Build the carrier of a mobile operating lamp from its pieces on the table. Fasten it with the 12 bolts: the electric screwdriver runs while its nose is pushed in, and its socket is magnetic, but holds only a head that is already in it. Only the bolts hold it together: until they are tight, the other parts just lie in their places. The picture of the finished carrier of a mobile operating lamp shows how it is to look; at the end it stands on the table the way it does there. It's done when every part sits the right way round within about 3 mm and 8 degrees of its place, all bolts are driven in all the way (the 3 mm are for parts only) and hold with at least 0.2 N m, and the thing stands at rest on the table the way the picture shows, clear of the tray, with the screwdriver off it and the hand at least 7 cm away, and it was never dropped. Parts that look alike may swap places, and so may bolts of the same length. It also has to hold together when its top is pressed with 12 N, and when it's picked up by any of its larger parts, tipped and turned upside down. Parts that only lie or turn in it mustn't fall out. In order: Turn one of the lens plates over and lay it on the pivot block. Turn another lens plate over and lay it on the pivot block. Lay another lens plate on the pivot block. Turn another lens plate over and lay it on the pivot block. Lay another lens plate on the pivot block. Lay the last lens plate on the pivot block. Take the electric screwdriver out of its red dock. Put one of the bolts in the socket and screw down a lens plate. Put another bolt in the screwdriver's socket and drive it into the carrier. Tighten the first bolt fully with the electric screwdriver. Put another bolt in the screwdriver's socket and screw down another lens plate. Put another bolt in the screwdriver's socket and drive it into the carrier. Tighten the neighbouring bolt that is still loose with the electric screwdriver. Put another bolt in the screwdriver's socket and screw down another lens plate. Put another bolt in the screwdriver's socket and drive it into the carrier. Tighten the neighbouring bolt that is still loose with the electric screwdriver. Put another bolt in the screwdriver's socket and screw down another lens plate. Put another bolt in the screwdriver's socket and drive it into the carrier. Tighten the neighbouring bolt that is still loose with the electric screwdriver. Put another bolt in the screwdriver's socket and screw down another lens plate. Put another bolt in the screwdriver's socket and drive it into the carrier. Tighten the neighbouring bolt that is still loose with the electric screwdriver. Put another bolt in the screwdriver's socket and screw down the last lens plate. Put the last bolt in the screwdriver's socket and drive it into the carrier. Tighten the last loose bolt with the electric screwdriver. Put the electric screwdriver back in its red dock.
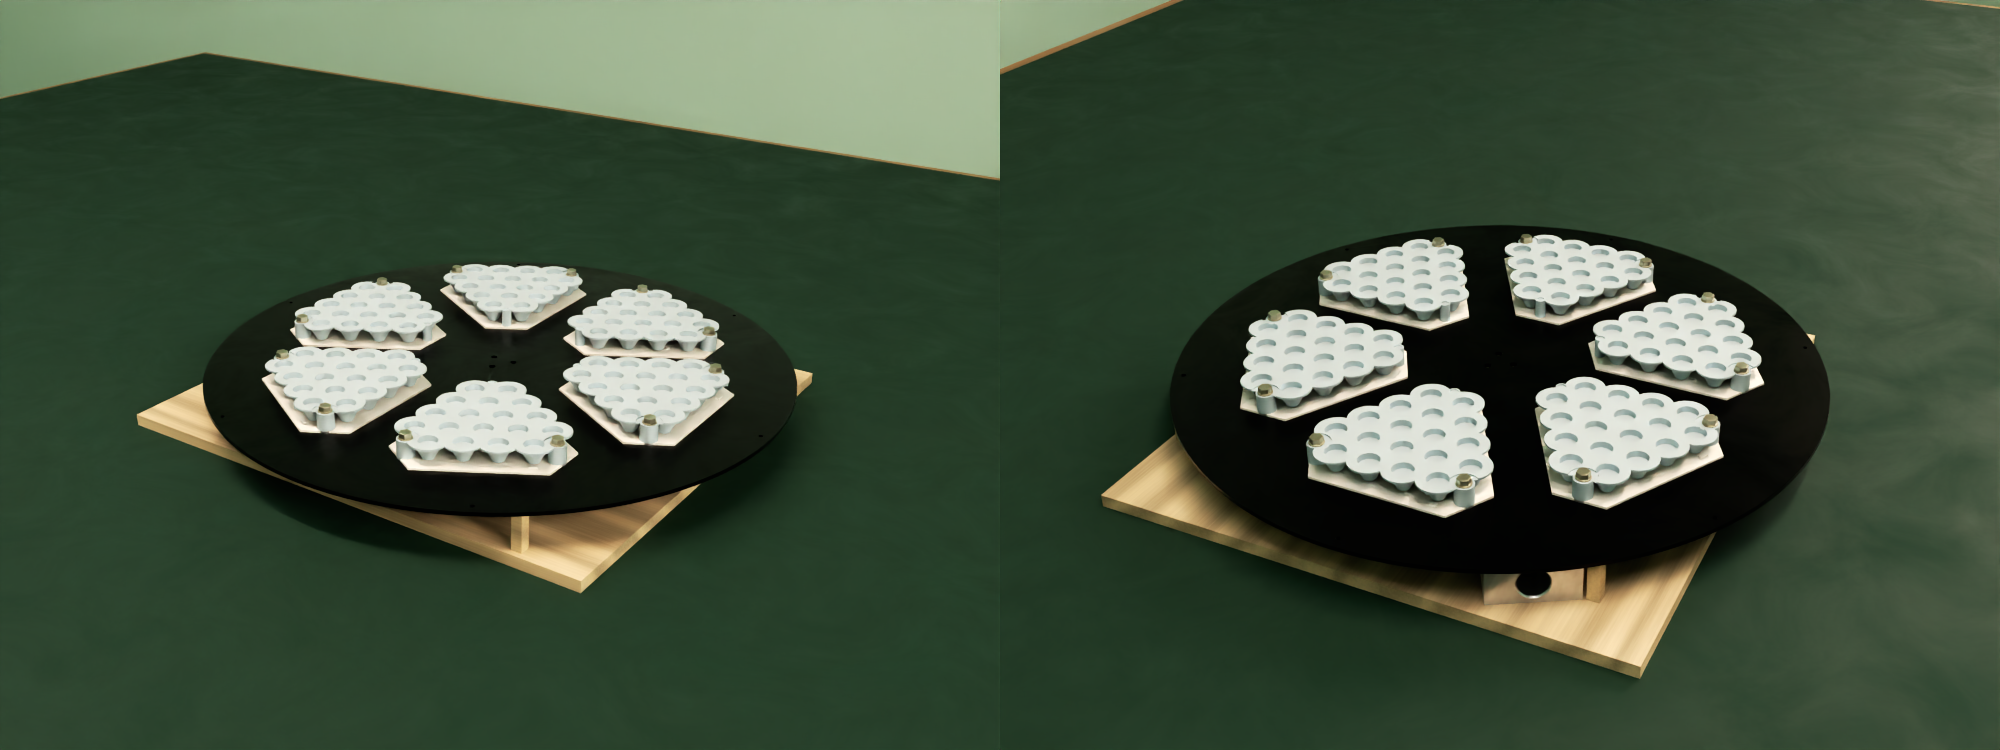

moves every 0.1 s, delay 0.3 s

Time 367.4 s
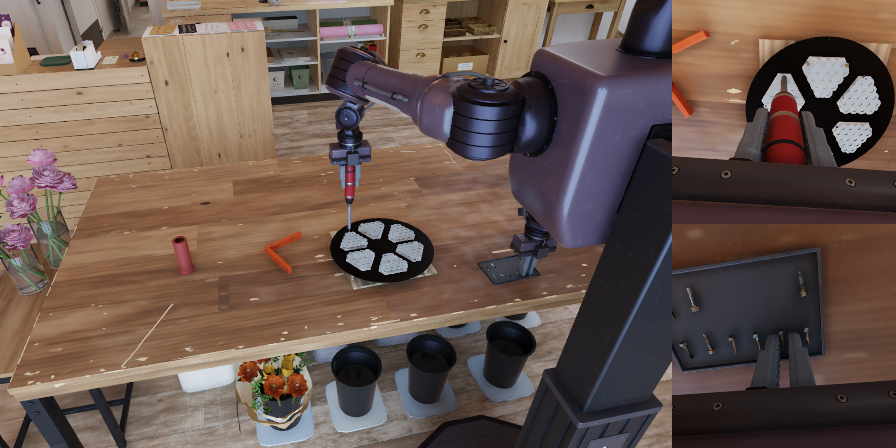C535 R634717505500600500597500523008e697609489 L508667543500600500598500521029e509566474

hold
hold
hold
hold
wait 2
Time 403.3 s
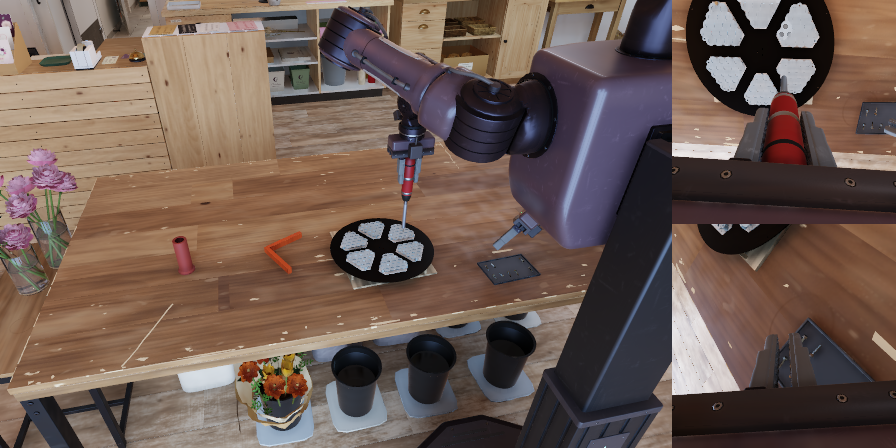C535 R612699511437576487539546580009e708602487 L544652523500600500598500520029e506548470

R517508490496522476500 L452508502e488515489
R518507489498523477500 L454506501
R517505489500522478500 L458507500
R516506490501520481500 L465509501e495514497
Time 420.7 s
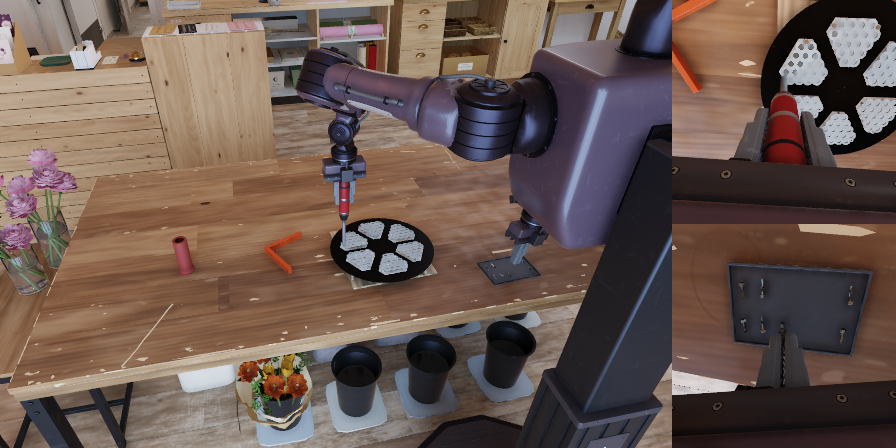C535 R623706505485599497590515540002e702605490 L504670526500600500598500520029e496563461

R481490507506481523500 L501502498
R482490508508482523500 L501503498
R482489508510483523500
R482490508511485523500
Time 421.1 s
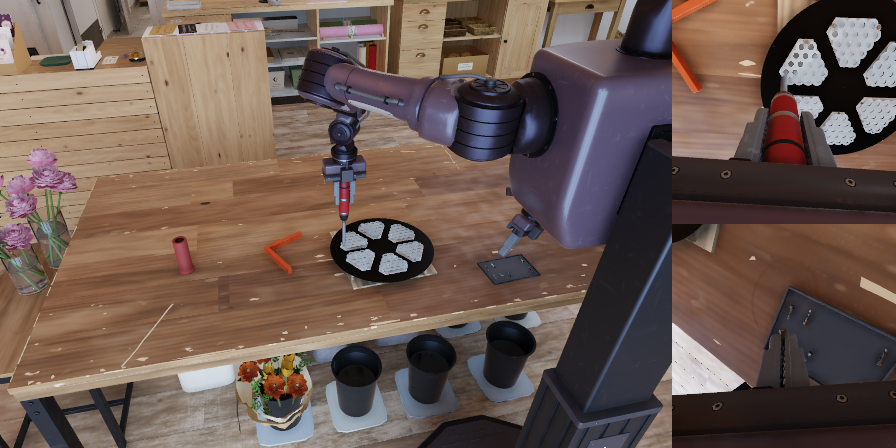C535 R614701508452587490560540569002e706602488 L504670526500600500598500520029e496563462

R482490509512486523500
R483490509513487524500 L501503498
R482489509514488524500
R482488508515490524500
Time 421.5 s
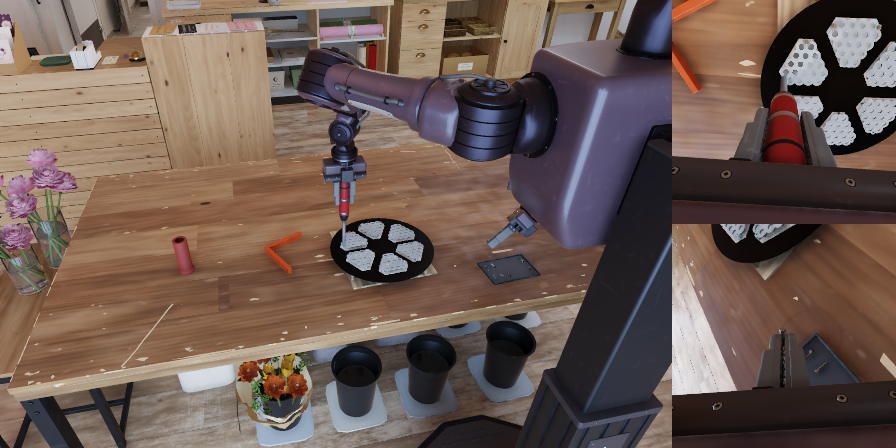C535 R605697512427567485523544587002e706604488 L504670526500600500598500520029e496563462

R482488508515492523500 L500503498
R484489507514494522500
R487489506513495520500
R491491505510497515500 L501503498
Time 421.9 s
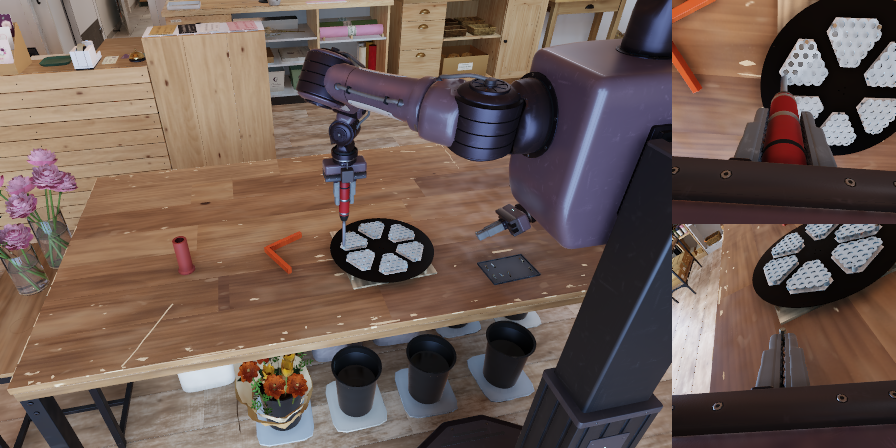C535 R597692517410540482492527596002e700608488 L504670526499600500598500520029e496563462

R494494503507499510500
L501503499
hold
R501500499500500500500
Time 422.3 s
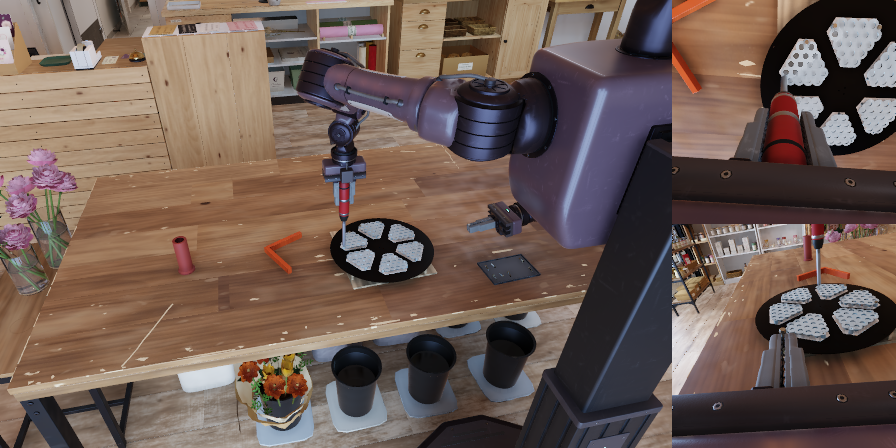C535 R592688520403516480480504598002e692614488 L504670526500600500598500520029e496563462

L501503498
R500499499
L500503498
hold
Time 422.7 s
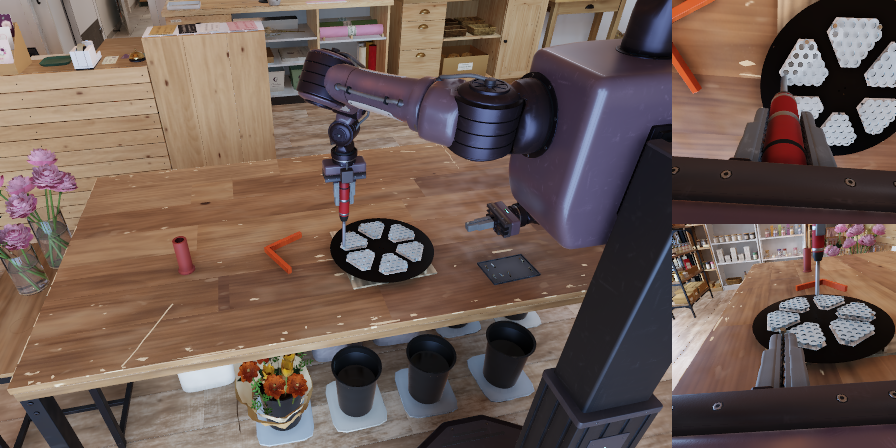C535 R591687520403513480480500598002e690615488 L504671526500600500598500520029e496563462

L500503498
hold
L500503499
hold
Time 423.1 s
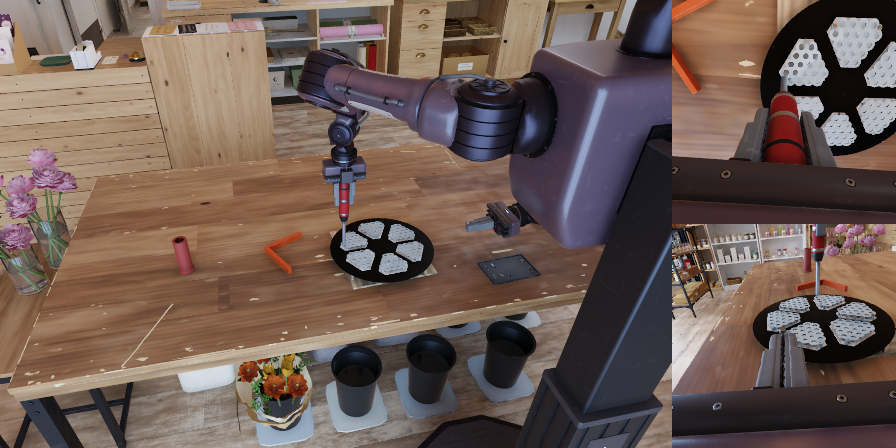C535 R591687520403513480480500598002e690615488 L504671526500600500598500520029e496564462

L501503498
hold
hold
hold
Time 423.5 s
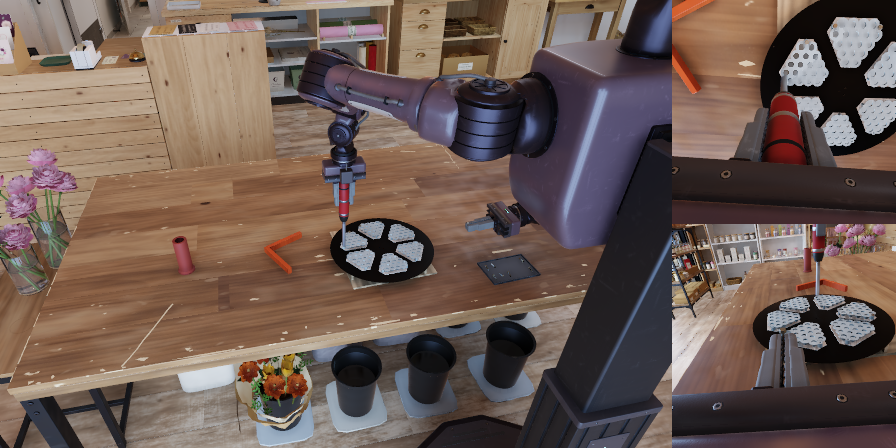C535 R591687520403513480480500598002e690615488 L504671526500600500598500520029e496564462

hold
L501503498
hold
L501503498
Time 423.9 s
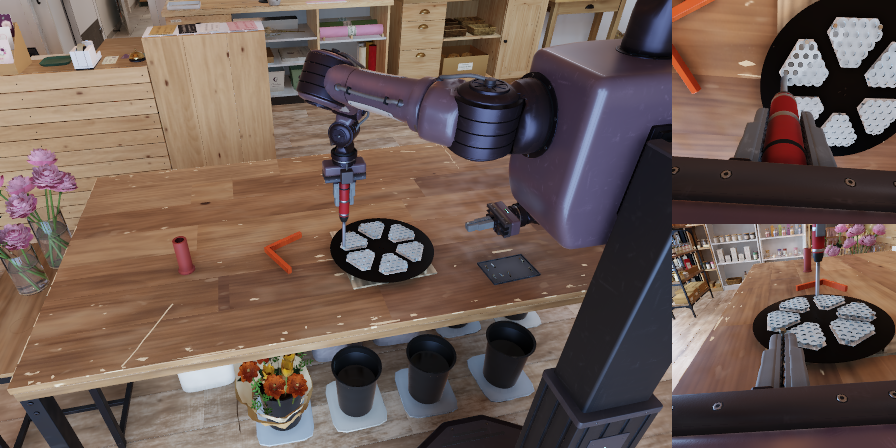C535 R591687520403513480480500598002e690615488 L504671526500600500598500520029e496564462

hold
hold
hold
hold
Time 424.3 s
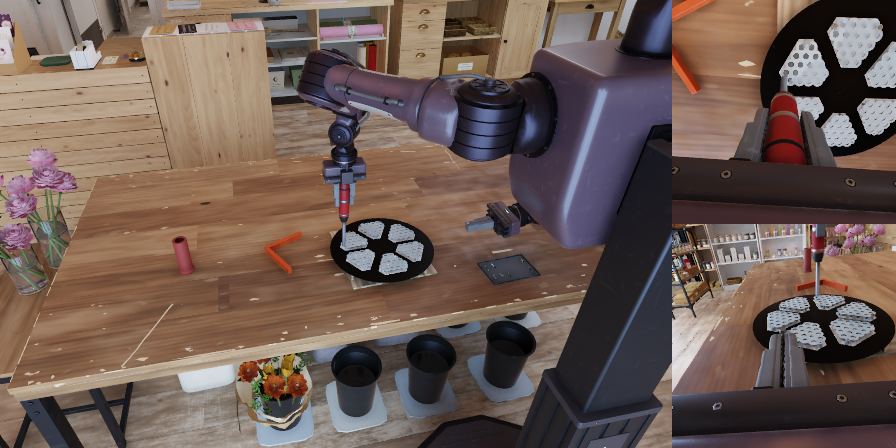C535 R591687520403513480480500598002e690615488 L504671526500600500598500520029e496564462

L501503498
hold
hold
hold
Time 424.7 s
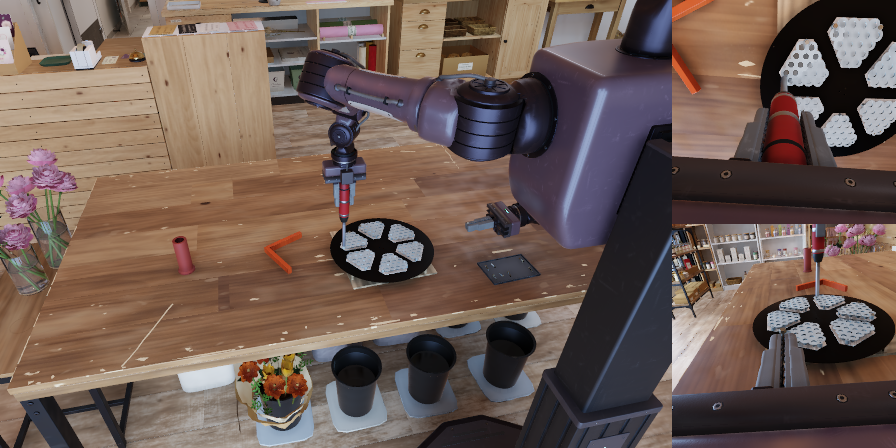C535 R591687520403513480480500598002e690615488 L504671526500600500598500520029e496564462

hold
hold
hold
hold
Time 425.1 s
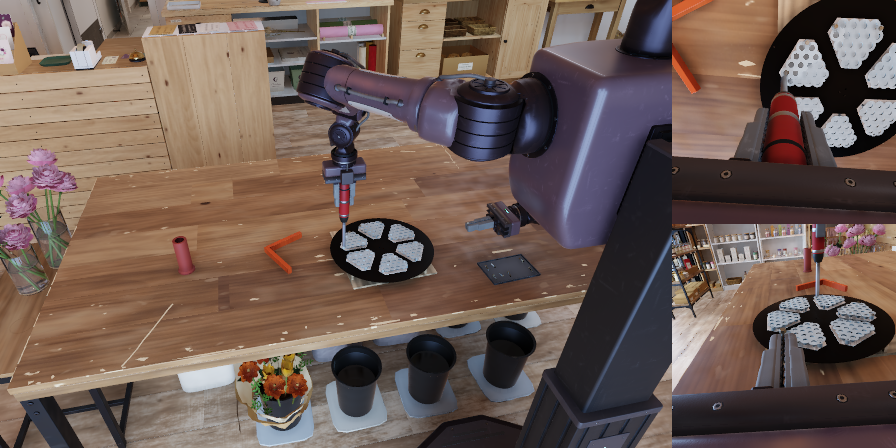C535 R591687520403513480480500598002e690615488 L504671526500600500598500521029e496564462

hold
hold
hold
hold
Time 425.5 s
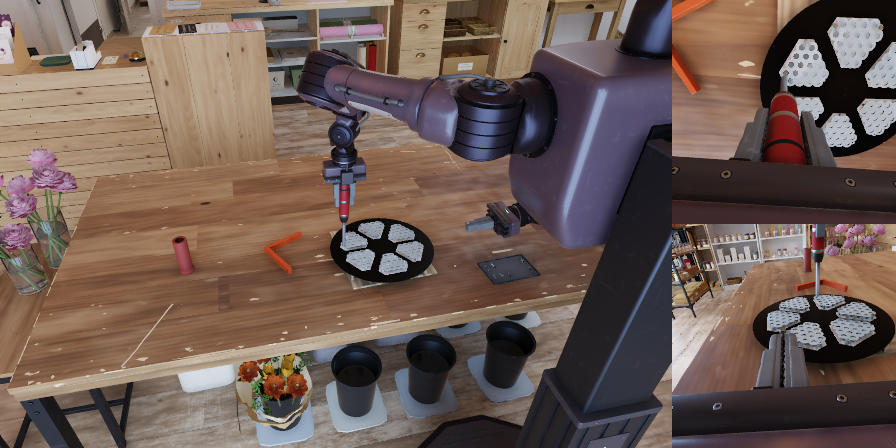C535 R591687520403513480480500598002e690615488 L504671526500600500598500520029e496564462

hold
hold
hold
hold
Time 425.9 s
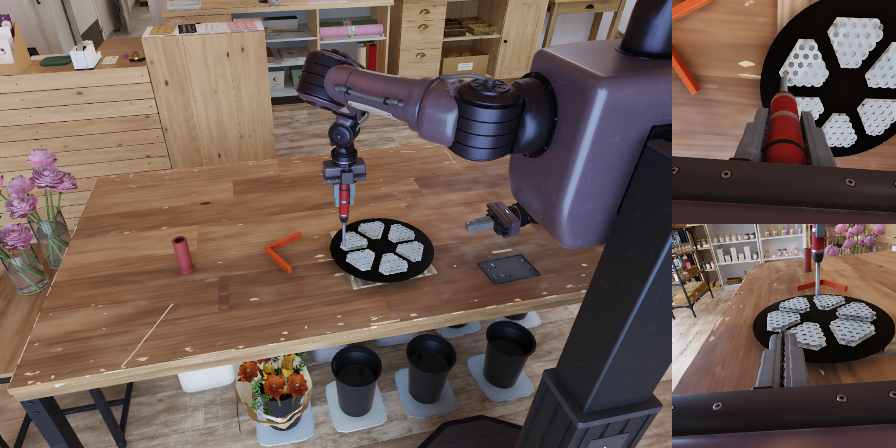C535 R591687520403513480480500598002e690615488 L504671526500600500598500520029e496564462

L501502498
L501499499499497500500
L501496499499495500500
L501496499500496500500
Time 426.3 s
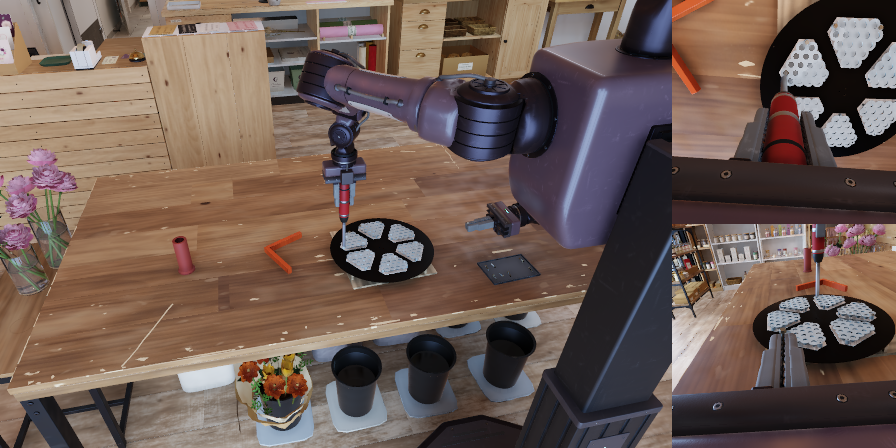C535 R591687520403513480480500598002e690615488 L504671526500600500598500520029e496564462

hold
L501495498
L501494498
L501493499
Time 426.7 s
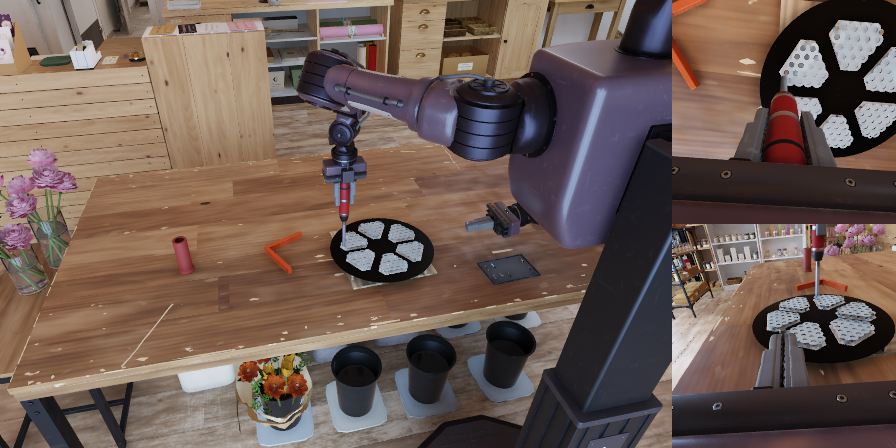C535 R591687520403513480480500598002e690615488 L504671526499600500597501525029e496564462

L502494499
hold
hold
L500498499
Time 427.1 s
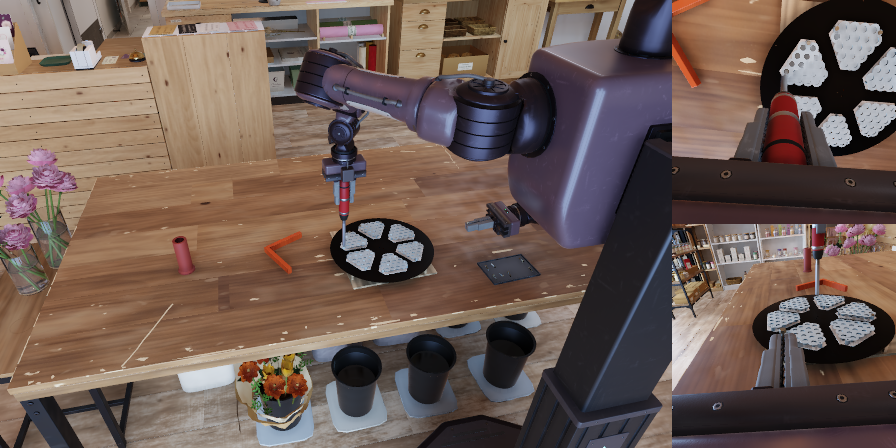C535 R591687520403513480480500598002e691615488 L504670526500600500597500525029e495563461

hold
hold
hold
hold
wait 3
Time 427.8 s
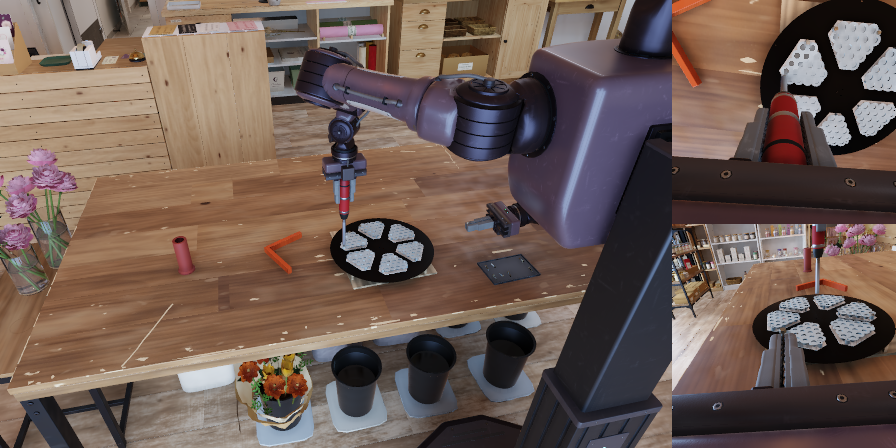C535 R591687520403513480480500598002e690615488 L504669526500600500597500525029e495563461

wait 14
L501496499
L501489500
L502483505500501500500
L505487517500502500500
L508494528500503500500
L510498532500503500500
L510499529501502500500
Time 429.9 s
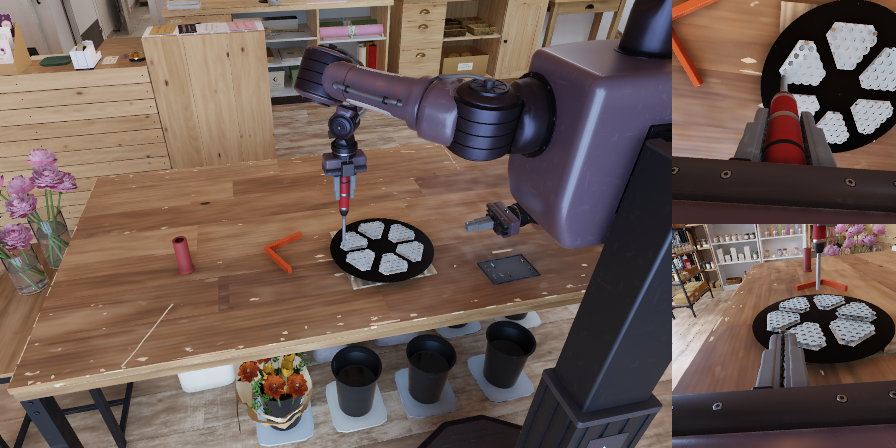C535 R591687520403513480480500598002e690615488 L504666527500600500597500525029e496561461

L507503517
L503505507501501500500
L501503501
hold
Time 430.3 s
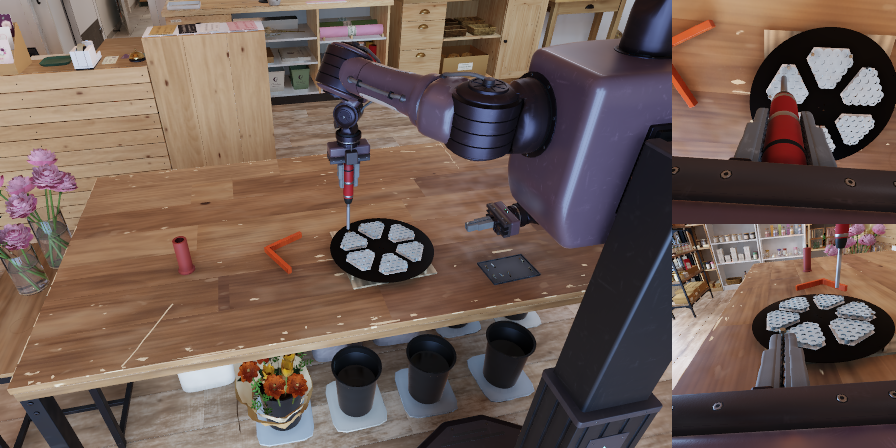C535 R591687521403513480480500598002e690615488 L508664541500600499598500521029e506563472

hold
hold
hold
hold
